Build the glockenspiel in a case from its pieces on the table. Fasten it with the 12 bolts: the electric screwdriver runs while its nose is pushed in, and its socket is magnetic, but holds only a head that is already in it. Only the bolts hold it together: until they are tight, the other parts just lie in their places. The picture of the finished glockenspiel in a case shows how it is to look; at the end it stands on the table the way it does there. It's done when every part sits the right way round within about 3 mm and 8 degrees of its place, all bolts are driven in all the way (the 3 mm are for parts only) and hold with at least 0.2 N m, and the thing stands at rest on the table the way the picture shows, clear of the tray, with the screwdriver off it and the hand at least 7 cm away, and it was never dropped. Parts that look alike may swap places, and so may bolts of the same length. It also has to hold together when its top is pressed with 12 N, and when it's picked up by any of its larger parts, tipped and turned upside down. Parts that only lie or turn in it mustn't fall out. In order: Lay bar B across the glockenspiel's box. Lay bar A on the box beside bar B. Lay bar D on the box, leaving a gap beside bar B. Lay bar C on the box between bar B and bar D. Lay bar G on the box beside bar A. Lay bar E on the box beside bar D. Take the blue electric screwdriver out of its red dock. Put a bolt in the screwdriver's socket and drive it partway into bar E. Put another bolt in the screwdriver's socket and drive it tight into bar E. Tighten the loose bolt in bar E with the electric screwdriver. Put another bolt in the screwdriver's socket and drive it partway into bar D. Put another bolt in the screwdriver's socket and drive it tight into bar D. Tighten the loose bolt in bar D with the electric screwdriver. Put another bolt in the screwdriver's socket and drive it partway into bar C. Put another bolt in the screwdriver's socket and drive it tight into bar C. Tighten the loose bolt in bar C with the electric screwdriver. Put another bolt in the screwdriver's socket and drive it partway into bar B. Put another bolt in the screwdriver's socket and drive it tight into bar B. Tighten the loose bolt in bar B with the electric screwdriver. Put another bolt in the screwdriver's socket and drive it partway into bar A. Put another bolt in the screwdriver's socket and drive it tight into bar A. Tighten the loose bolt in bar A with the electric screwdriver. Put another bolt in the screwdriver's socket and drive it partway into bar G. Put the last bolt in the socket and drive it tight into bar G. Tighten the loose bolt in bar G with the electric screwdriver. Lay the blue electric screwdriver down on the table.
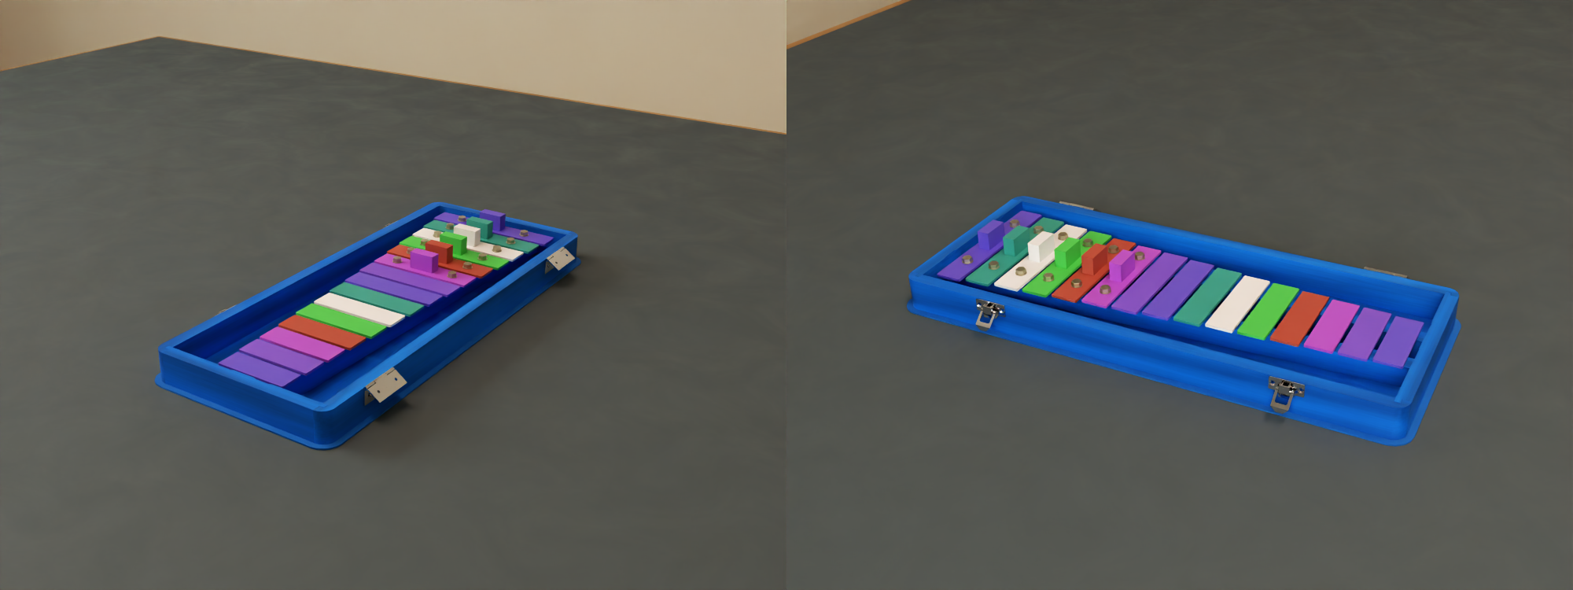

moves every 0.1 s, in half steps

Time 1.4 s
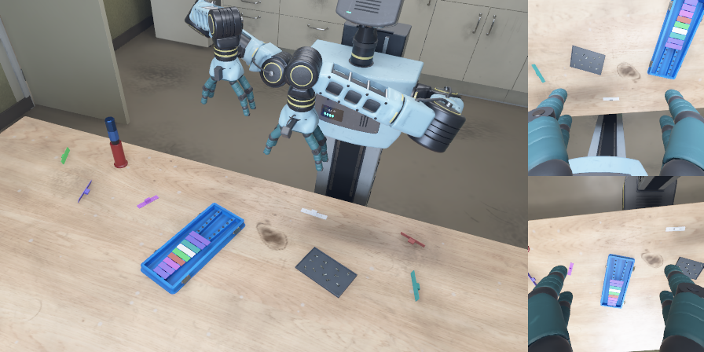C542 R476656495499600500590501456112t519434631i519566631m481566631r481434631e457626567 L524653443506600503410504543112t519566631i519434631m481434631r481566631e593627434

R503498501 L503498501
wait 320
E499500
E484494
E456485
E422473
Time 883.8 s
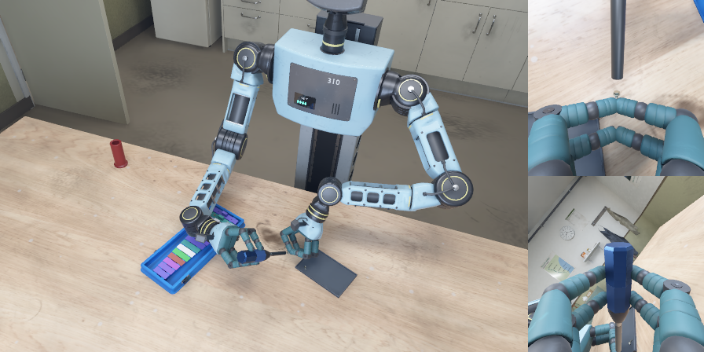C542 R499716416577481439476580445020t519483628i519520631m481521631r481483629e477709521 L529740435464587468435501576000t519505608i519496608m481495609r481506609e623685446

R499498503493496494500 L494492496508504507500
L494492496508504507500
L493492494505504506500
L491490495503504505500
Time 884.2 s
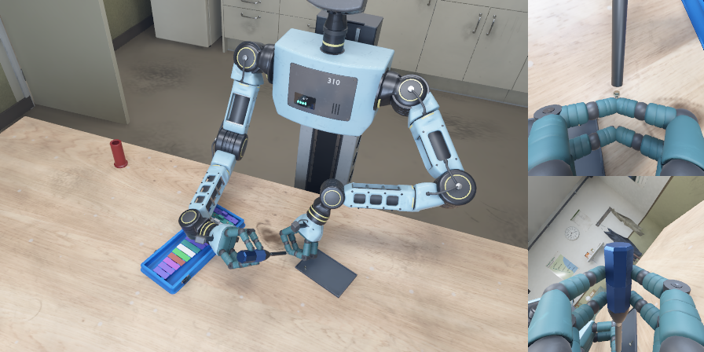C542 R499716416578478441479579443020t519483628i519520631m481521631r481483629e478708519 L528739434460587472437496577000t519505608i519496608m481495609r481506609e624684446

L494490496502502504500
hold
hold
hold
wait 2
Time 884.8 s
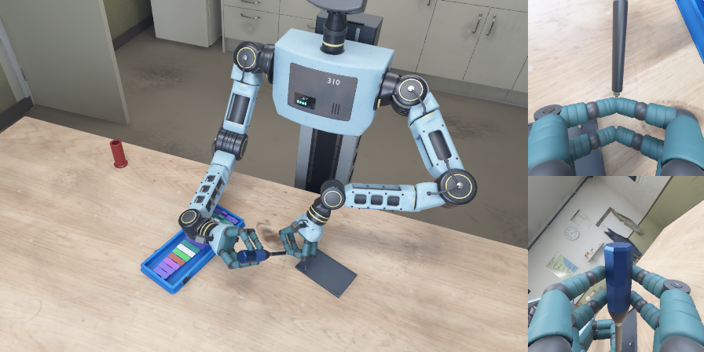C542 R499716416578478441479579443020t519483628i519520631m481521631r481483629e478708519 L527738433458587473437494578000t519505608i519496608m481495609r481506609e624683446

Re511498491 Le500516509
hold
hold
hold
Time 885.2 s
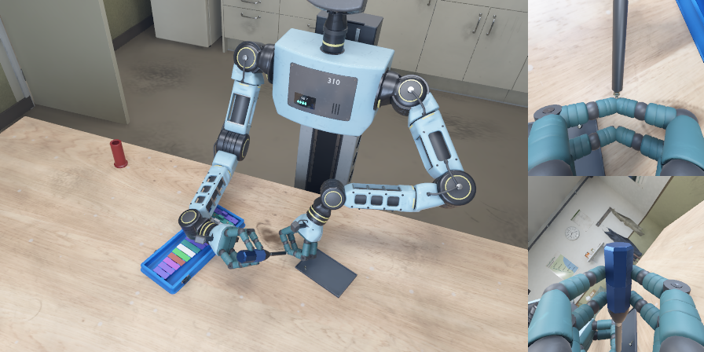C542 R499716416578478441479579443020t519483628i519520631m481521631r481483629e479708518 L527738433459587473437494578000t519505608i519496608m481495609r481506609e625685447

hold
R501498502
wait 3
L498498501
hold
hold
L498498501
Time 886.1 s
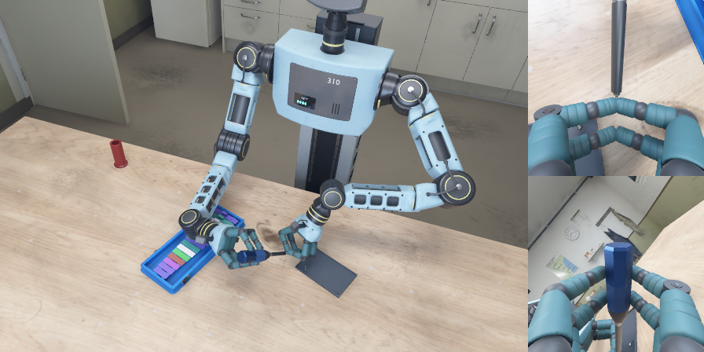C542 R499716416578478441479579443020t519483628i519520631m481521631r481483629e479708518 L527738433458587473437494578000t519505608i519496608m481495609r481506609e624685447

L498496501
hold
L498496501
hold
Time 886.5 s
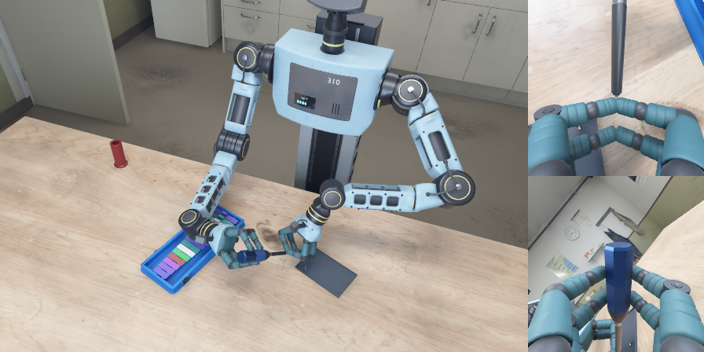C542 R499716416578478441479579443020t519483628i519520631m481520631r481483629e479708518 L526738433458587473437494578000t519505608i519496608m481495609r481506609e624685447

hold
hold
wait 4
Le499512507
hold
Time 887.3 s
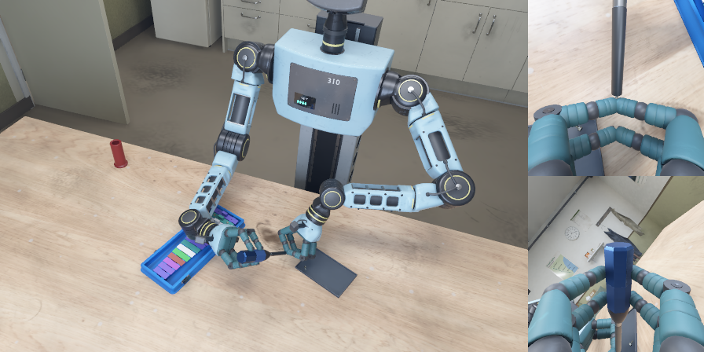C542 R499716416578478441479579443020t519483628i519520631m481520631r481483629e479708518 L526738433458587473437494578000t519505608i519496608m481495609r481506609e624686447

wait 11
L500498500
hold
L498498501
hold
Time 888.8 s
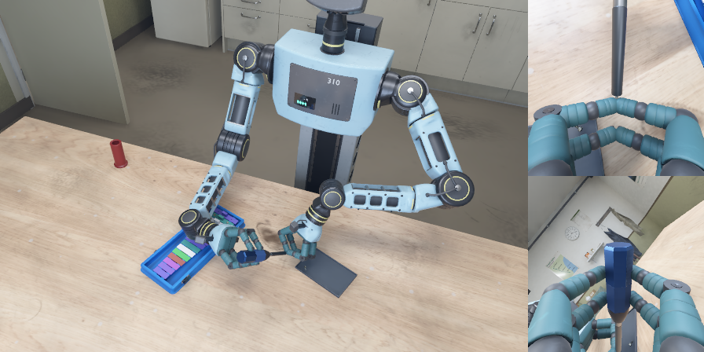C542 R499716416578478441479579443020t519483628i519520631m481520631r481483629e479708518 L526738433458587473437494578000t519505608i519496608m481495609r481506609e624687448

Lt500498499i500503498m500504498r500496498
Lt500501500i500499500m500499500r500501500
Lt500503500i500497500m500498500r500503500
Lt500505500i500495500m500496499r500504499
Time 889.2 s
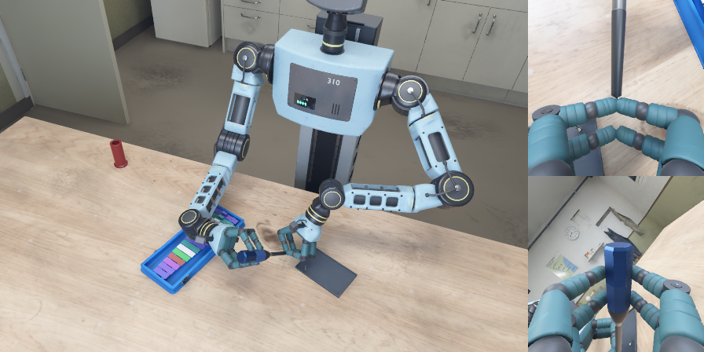C542 R499716416578478441479579443020t519483628i519520631m481521631r481483629e479708518 L526738433458587473437494578000t519507608i519494608m481493609r481508609e624687448

L501500502t500505500i500494500m500495499r500505499
Lt500504501i500495501m500495500r500504500
Lt500503501i500496501
hold
hold
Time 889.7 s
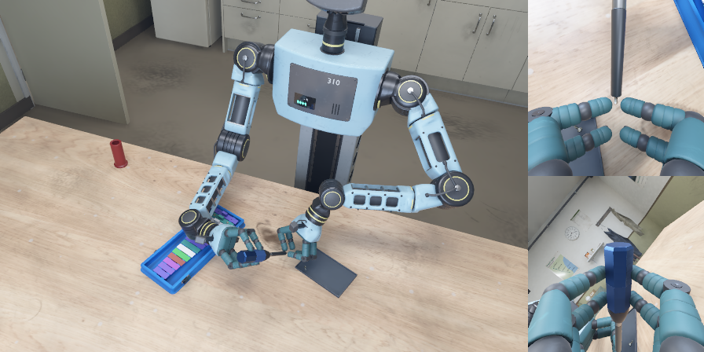C542 R499716416578478441479579443020t519483628i519520631m481521631r481483629e479708518 L526738433458587473437494578009t519512609i519488609m481488609r481512609e624687448

hold
hold
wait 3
Le500512509
hold
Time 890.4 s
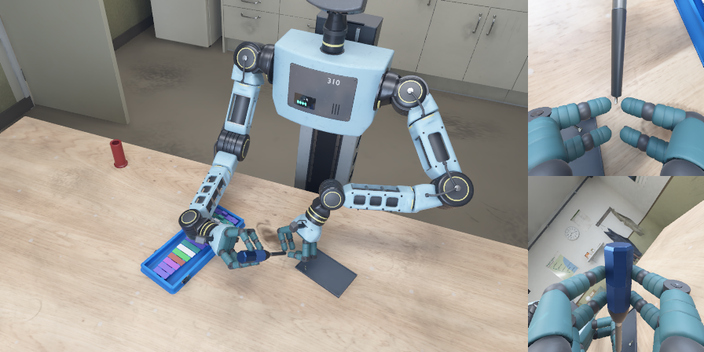C542 R499716416578478441479579443020t519483628i519520631m481521631r481483629e479708518 L526738433458587473437494578009t519512609i519488609m481488609r481512609e624687448

hold
hold
hold
hold
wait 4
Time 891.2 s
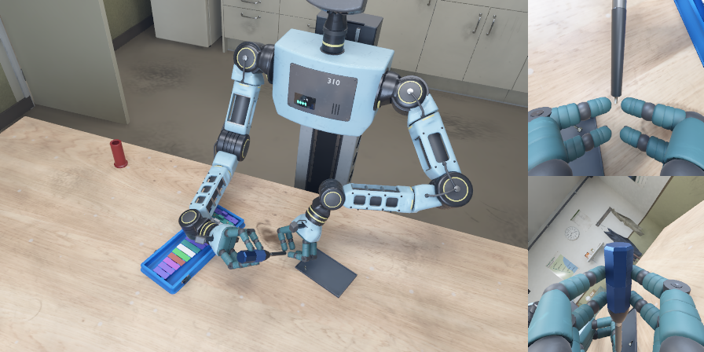C542 R499716416578478441479579443020t519483628i519520631m481521631r481483629e479708518 L526738433458587473437494578009t519512609i519488609m481488609r481512609e624688449

hold
R497492499 L504500505500498500500t500499500i500501500m500501500
R488478492 L512504512502490499500
R478466499495500504500 L518508516503476497500
R470460529487500515500 L516506510506450493500
